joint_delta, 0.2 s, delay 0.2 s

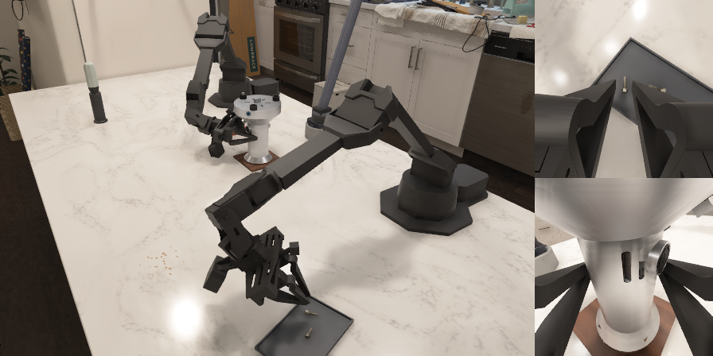R joints 46 44 86 89 80 -129, 264 35 84, -63 77 -13, 78 63 -1, 61. L joints -2 47 60 -26 103 140, 505 574 43, -50 40 -77, 63 78 0, 16. Camera 831 974 565, -47 -73 -49, -84 54 0

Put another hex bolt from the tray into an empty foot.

R500500500500500500496 L500501506499494501501
